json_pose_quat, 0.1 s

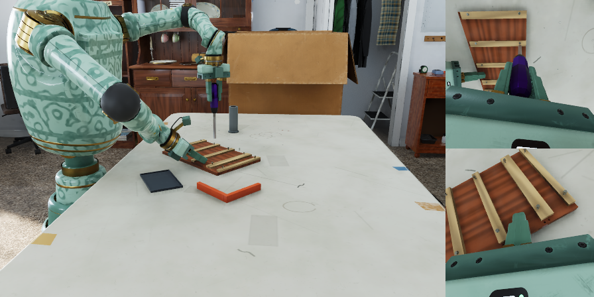R 446 -11 24, 69 41 -60, 51 -86 0, 0. L 457 185 199, 0 0 -100, 81 58 0, 27. Base. Camera 684 -1241 458, -13 94 -30, 99 13 -1
{"right": {"position": [0.446, -0.011, 0.024], "rotation": [0.117, -0.863, -0.236, -0.431], "gripper": 0.000}, "left": {"position": [0.457, 0.185, 0.199], "rotation": [0.002, 0.457, 0.889, -0.002], "gripper": 0.027}, "base": [0.000, 0.000, 0.000]}

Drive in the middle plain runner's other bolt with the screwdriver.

{"right": {"position": [0.445, -0.012, 0.016], "rotation": [0.115, -0.868, -0.236, -0.421]}, "left": {"position": [0.458, 0.185, 0.199], "rotation": [0.001, 0.457, 0.889, -0.002], "gripper": 0.000}}
